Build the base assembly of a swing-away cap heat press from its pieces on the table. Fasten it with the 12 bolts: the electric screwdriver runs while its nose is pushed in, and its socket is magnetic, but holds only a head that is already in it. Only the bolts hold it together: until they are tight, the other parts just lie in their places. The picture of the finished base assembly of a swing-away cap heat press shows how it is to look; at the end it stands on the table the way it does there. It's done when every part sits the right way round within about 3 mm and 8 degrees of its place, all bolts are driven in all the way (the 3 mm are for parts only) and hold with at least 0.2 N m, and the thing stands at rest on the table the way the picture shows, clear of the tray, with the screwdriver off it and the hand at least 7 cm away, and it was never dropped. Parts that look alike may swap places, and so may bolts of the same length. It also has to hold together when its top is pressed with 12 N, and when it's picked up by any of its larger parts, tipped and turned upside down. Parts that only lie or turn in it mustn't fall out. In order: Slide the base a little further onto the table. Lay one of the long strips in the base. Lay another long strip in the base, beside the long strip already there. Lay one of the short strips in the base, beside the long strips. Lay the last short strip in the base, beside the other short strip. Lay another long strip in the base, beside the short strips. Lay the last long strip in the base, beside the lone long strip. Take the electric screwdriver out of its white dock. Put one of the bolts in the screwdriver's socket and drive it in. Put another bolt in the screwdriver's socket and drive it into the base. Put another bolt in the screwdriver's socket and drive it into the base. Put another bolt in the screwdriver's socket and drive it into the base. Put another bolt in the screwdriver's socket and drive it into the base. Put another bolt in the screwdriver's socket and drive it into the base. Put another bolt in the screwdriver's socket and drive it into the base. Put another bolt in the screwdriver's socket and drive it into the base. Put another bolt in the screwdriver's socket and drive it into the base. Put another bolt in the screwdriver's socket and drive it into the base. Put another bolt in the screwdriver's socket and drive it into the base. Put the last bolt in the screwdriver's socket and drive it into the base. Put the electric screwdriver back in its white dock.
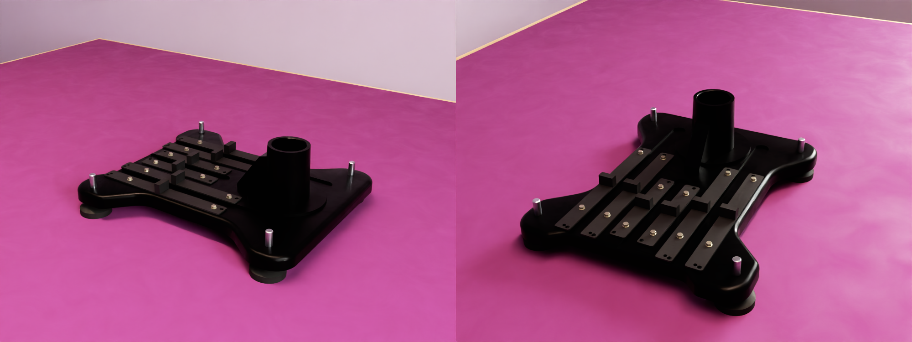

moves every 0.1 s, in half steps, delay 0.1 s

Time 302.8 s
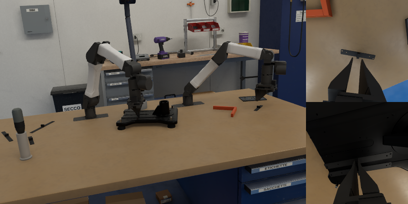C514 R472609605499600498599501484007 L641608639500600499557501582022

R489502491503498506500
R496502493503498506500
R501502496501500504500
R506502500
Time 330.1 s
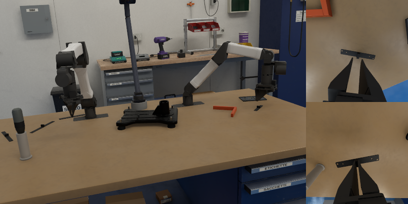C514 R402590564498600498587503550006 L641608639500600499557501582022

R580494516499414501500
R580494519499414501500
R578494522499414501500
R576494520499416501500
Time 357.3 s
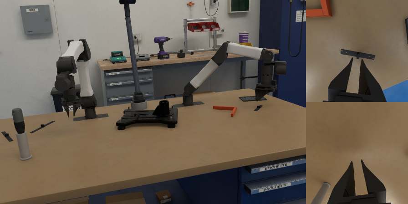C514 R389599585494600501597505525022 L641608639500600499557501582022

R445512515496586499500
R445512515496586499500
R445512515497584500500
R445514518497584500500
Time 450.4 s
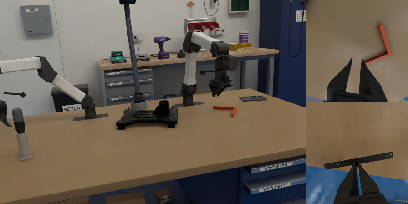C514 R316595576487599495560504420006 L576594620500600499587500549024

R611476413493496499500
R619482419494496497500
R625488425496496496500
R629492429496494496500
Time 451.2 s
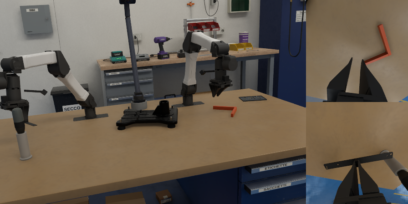C514 R354591555491599491570500429006 L576594620500600499587500549024

R639486464496496496500
R643488471496494496500
R644488478497494494500
R642488487497494494500
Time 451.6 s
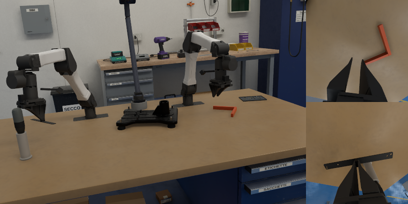C514 R378590550494599491576498434006 L576594620500600499587500549024

R640488494497494494500
R641490501497494494500
R643492508500494494500
R643494517500496494500
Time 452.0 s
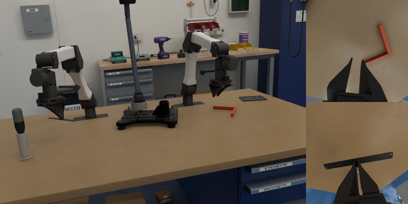C514 R397589550496599490580497440006 L576594620500600499587500549024

R643492525500496494500
R641488535500496494500
R638486541500494494500
R635488546500494494500
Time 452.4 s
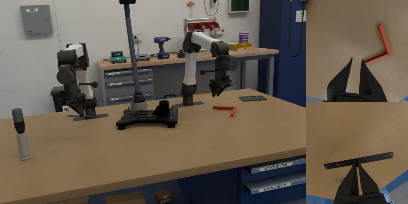C514 R418588555499600491584496445006 L576594620500600499587500549024

R631492556501494496500
R627494566501494496500
R622496573501494496500
R618496577501494496500
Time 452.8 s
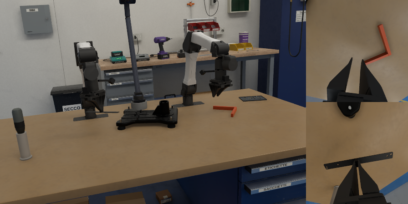C514 R438587565501600493588496452006 L576594620500600499587500549024

R615496583501494496500
R611494590503494497500
R604494600503494497500
R597496610503494497500
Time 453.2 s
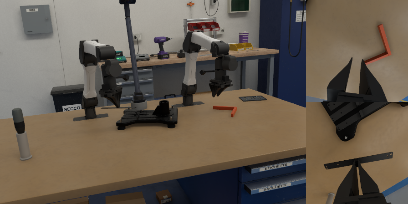C514 R455587578502600494591496459006 L576594620500600499587500549024

R588496618503494497500
R580498621504494499500
R573498622503494497500
R564498622504494499500
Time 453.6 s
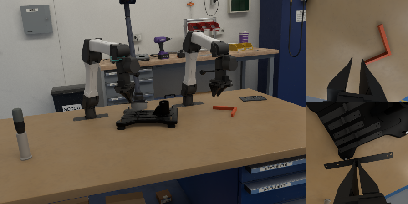C514 R467587597502600496594497467006 L576594620500600499587500549024

R558498625503494497500
R554500626501492496500
R551514623501492493500
R549536612500490492500
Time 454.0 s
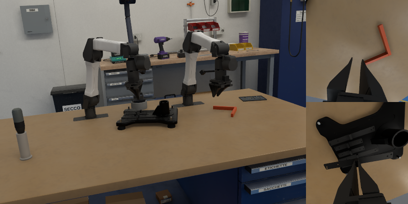C514 R475587617503600498597497475006 L576594620500600499587500549024

R540560592500490492500
R531578571500492494500
R518582550500494494500
R508574534501496499500
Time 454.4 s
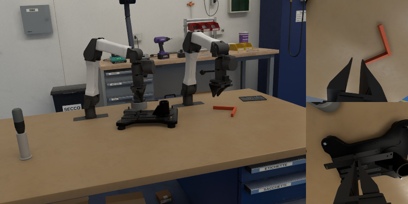C514 R477598631501600499598499483006 L576594620500600499587500549024

R500558523501498499500
R497538514501500501500
R497522508
hold
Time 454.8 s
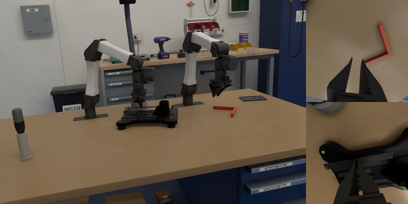C514 R476605634499600500599501484006 L576594620500600499587500549024

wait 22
R504502501
R504506499501500499500
R507510499
R506512500503502497500
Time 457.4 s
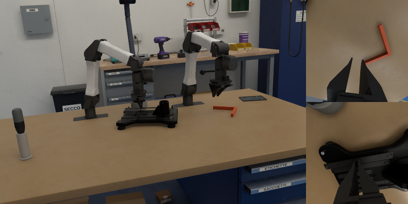C514 R476606633499600500599501484006 L576594620500600499587500549024

R507514504
R506514506
R506514506
R504514504501500499500
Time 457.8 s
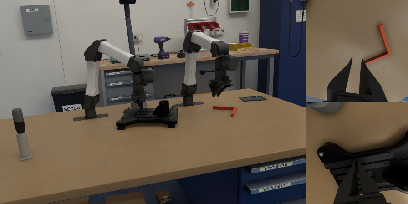C514 R476608634499600500599501484006 L576594620500600499587500549024

R503514503
R503512503
R504510504501502499500
R506506506
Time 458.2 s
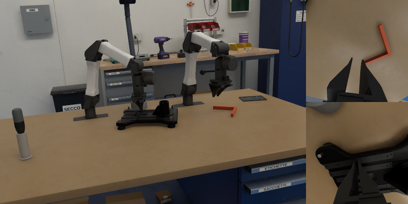C514 R476610634500600501599500484006 L576594620500600499587500549024

R506504509
R501502510
R497502508501500499500
R491502503501498499500
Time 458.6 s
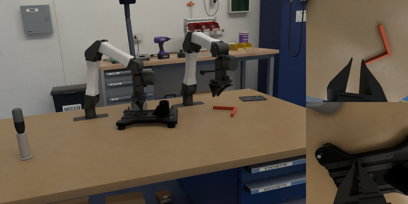C514 R476610634500600500599500484006 L576594620500600499587500549024

R489504497503498500500
R489504494503498503500
R493504493504498504500
R499504496503500506500
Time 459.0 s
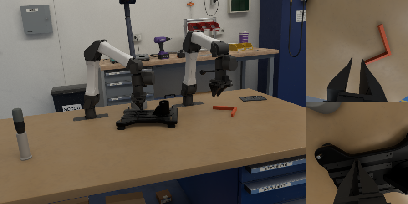C514 R475610634501600501599499483007 L576594620500600499587500549024

R503504500
R506504503
R504504504
R503502503497502500500
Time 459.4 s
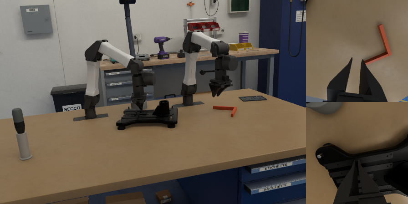C514 R476610634499600502599501484007 L576594620500600499587500549024

hold
R500502500499500499500
R499502499
hold
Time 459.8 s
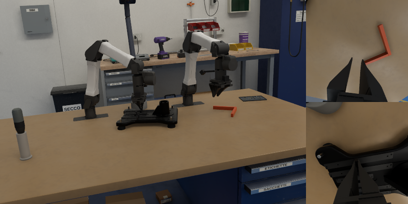C514 R476610634499600501599501484006 L576594620500600499587500549024

R499502499
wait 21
R499500501500500500514
R499500501500500500510
hold
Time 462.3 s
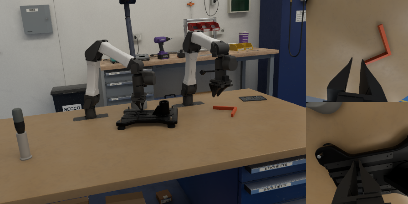C514 R475610634499600501599501484019 L576594620500600499587500549024

hold
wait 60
R496494501500498500507
R490480501501496501500
R489464491501492501507
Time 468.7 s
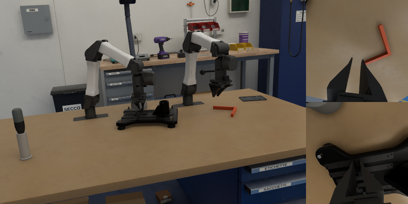C514 R475610634499600501599501484023 L576594620500600499587500549024

R496452465496490496500
R501450432493488490500
R502458397487490484500
R501470373483492480506
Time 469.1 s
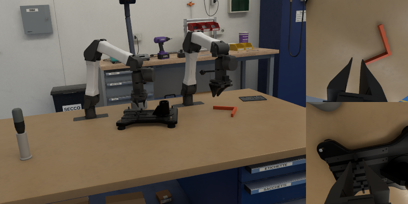C514 R476603628503600500599497485030 L576594620500600499587500549024

R493482361480494480500
R487488356478494480506
R480488351476496481500
R473484353473496484507
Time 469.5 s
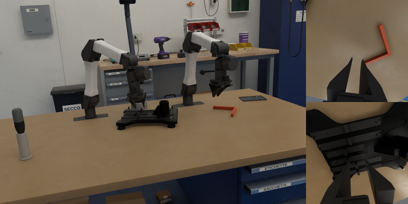C514 R474601608511599492598488483042 L576594620500600499587500549024

R467482353473496487500
R459482358472496491506
R447480364472498494500
R436478369470498496500
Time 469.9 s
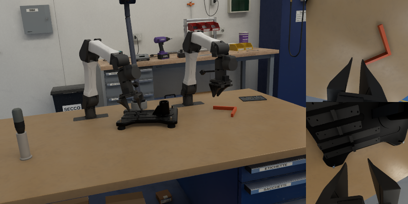C514 R468598587517597481596480482055 L576594620500600499587500549024

R427476372470498498500
R422474375472500500507
R417472379470500501500
R412476385472500505506
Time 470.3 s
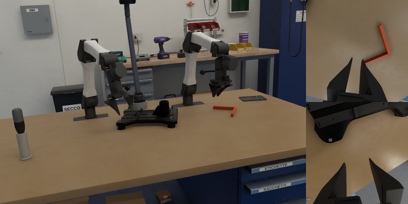C514 R457595569518593468595476481062 L576594620500600499587500549024

R405478392473500507500
R398480396473500510507
R392480402472502511500
R386478407473502513500
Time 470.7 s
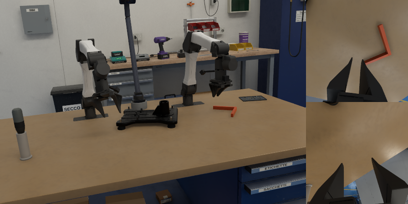C514 R442592554514589457595475480075 L576594620500600499587500549024

R380476413473502515500
R375474416473502515500
R370472423474502517500
R366470430474504520500
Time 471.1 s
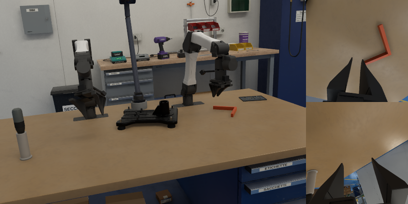C514 R424589542507584447595478478075 L576594620500600499587500549024

R360470438476504521500
R356470448477504522500
R355468455480504522500
R355466461481504524500
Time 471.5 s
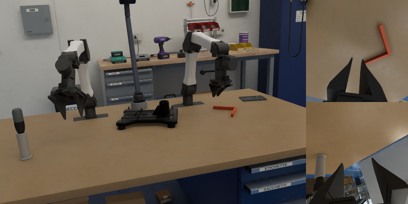C514 R403585534497579439595484474075 L576594620500600499587500549024

R356464465483504525500
R359466473483506525500
R362464482486506525500
R370464488487508524500
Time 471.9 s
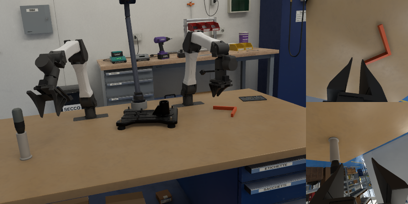C514 R379580530483573433595493469075 L576594620500600499587500549024

R384466493489508520500
R408474498491508514500
R438484500494506508500
R465492498497504506500
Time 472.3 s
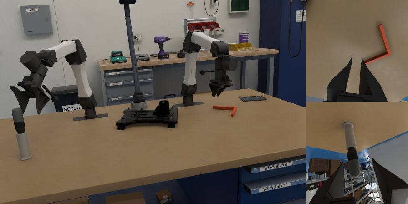C514 R364576530475568431593498464075 L576594620500600499587500549024

hold
R493496496
hold
hold
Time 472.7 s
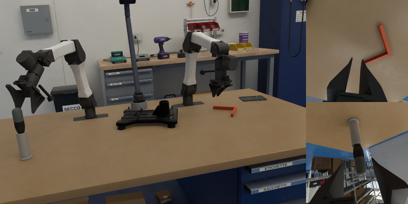C514 R362575531473568431593498462075 L576594620500600499587500549024

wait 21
R497502491
R497504483500500500500
R495506472
R492508460501498499500
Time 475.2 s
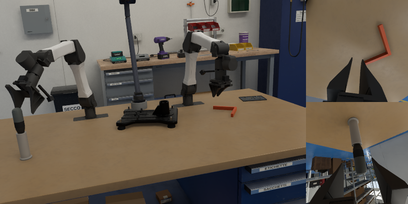C514 R362575529473568431593498463075 L576594620500600499587500549024

R489512452
R489514449
R490516453
R493514462
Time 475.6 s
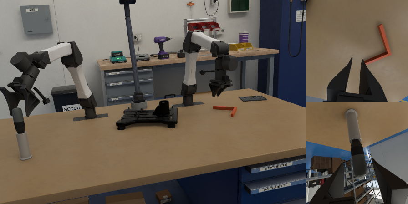C514 R359577520474567431593498463075 L576594620500600499587500549024

R496512473503498500500
R500510483
hold
hold
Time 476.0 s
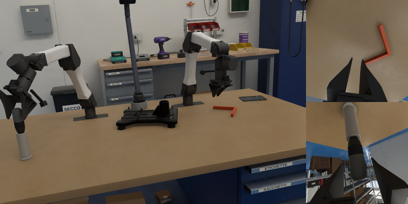C514 R359577517474567431593498463075 L576594620500600499587500549024

hold
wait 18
R503506503501500499460
R503506503501500499460
R503506503501500499460
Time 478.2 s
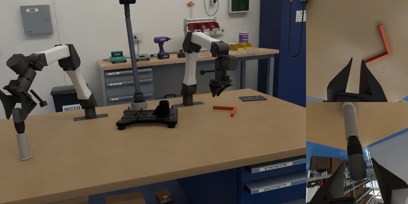C514 R359577516474567431593498463055 L576594620500600499587500549024

R501504501501500499460
R501502501501500499490
R501502501501500499490
R501502501503500500490
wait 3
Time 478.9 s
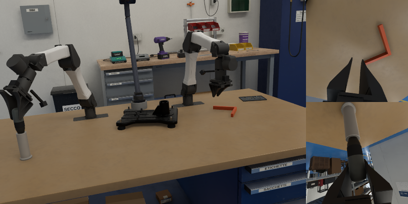C514 R359577517474568431593498463038 L576594620500600499587500549024

R500504503500500500500
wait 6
R501502501
R503490503
R501476504500500500500
R503462509501500501500
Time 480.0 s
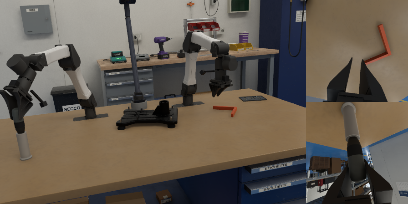C514 R359577517474567431593498463038 L576594620500600499587500549024

R506448511503500500500
R507436510
R507426507
R506422509499500501500
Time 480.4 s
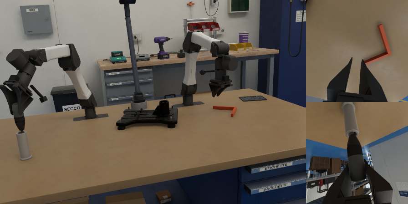C514 R360570518474568431593498464038 L576594620500600499587500549024

R504422510499500501500
R504422513494502503500
R503418509490502504500
R503416509486502506500
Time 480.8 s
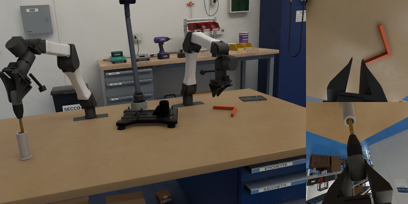C514 R360557518474566429593498464038 L576594620500600499587500549024

R501412507482502507500
R500424503480502506500
R499440501
R499452499
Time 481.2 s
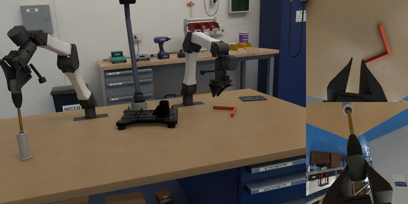C514 R361547520472561426593498464038 L576594620500600499587500549024

R497462497489500503500
hold
hold
R499488490493500501500
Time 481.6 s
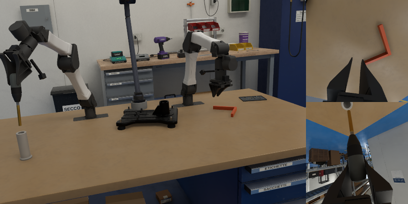C514 R361544521472559424593498464038 L576594620500600499587500549024

R499486490
hold
hold
hold
